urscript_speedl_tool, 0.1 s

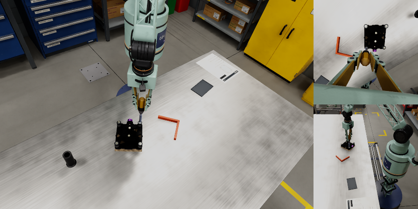R 0 799 662, 1 100 2, -99 1 11, 32. Base. Camera 1011, 7 76 64, 100 -9 0

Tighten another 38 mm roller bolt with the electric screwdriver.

speedl(in_tool([0.001, -0.007, -0.010, 0.00, 0.00, 0.00]), a=5)
rq_move(255)
set_base([0.000, 0.000, 0.00])
